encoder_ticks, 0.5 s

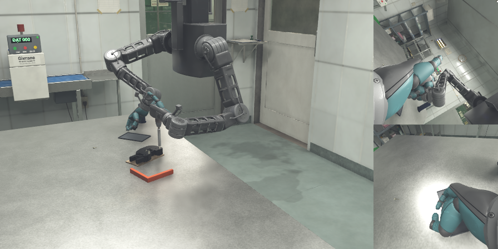R joints 76 13 -118 113 40 -92 -144, 399 -1 58, 54 40 -74, 11 -90 -41, 4, tips 18 33 106, 18 61 108, 6 43 74, -10 40 66. L joints -13 21 13 105 129 -93 12, 324 218 257, -58 -77 25, -81 58 -9, 0, tips 67 -94 80, 21 -34 70, 5 -30 60, -11 -29 56. Torso joints 360. Base. Camera 1125 1814 700, -48 -82 -30, -86 51 -1
2917,2193,700,3339,2506,1005,408,4,18,33,106,18,61,108,6,43,74,-10,40,66,1903,2289,2201,3244,3514,985,2187,0,67,-94,80,21,-34,70,5,-30,60,-11,-29,56,360,0,0,2048

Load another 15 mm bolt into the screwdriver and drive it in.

2917,2193,700,3339,2505,1005,408,4,17,34,106,18,61,108,6,43,75,-10,40,66,1892,2290,2201,3267,3494,989,2172,0,65,-95,80,21,-35,65,5,-34,57,-12,-31,53,360,0,0,2048
